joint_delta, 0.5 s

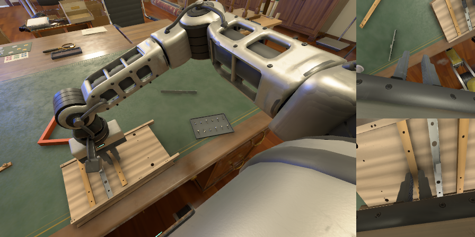R joints 91 12 -107 100 -91 73 -92, 369 11 49, -1 0 -100, -2 100 0, 12. L joints 97 59 -75 112 -78 108 11, 387 254 255, -1 -1 -100, -70 -71 1, 25. Torso joints 349. Base. Head -34 50. Camera 104 -43 458, 54 -36 -77, -55 -83 0

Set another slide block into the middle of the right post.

R501504499506496498503488 L500500500500500500500499 B500500500
